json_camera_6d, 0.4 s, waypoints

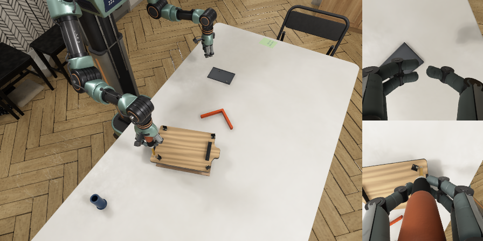R -128 91 988, 3 55 84, -96 -23 18, 18, tips 0 -22 145, 12 14 146, -12 13 146. L 149 -391 1400, 5 55 83, -31 -79 54, 11, tips 0 14 130, 12 -14 131, -12 -14 131. Base. Camera 1088, -5 -56 -83
{"right": {"position": [-0.128, 0.091, 0.988], "rotation": [-0.290, 0.807, -0.515, -0.957, -0.227, 0.183], "gripper": 0.018, "thumb": [0.000, -0.022, 0.145], "index": [0.012, 0.014, 0.146], "middle": [-0.012, 0.013, 0.146]}, "left": {"position": [0.149, -0.391, 1.400], "rotation": [-0.950, 0.284, -0.127, -0.306, -0.785, 0.538], "gripper": 0.011, "thumb": [0.000, 0.014, 0.130], "index": [0.012, -0.014, 0.131], "middle": [-0.012, -0.014, 0.131]}, "base": [0.000, 0.000, 0.000]}

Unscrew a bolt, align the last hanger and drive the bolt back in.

{"right": {"position": [-0.128, 0.097, 0.995], "rotation": [-0.290, 0.806, -0.515, -0.957, -0.227, 0.183], "gripper": 0.004, "thumb": [0.000, 0.009, 0.130], "index": [0.012, -0.010, 0.133], "middle": [-0.012, -0.013, 0.133]}, "left": {"position": [0.149, -0.391, 1.400], "rotation": [-0.950, 0.284, -0.126, -0.306, -0.786, 0.538], "gripper": 0.011, "thumb": [0.000, 0.014, 0.130], "index": [0.012, -0.014, 0.131], "middle": [-0.012, -0.013, 0.131]}, "base": [0.000, 0.000, 0.000]}
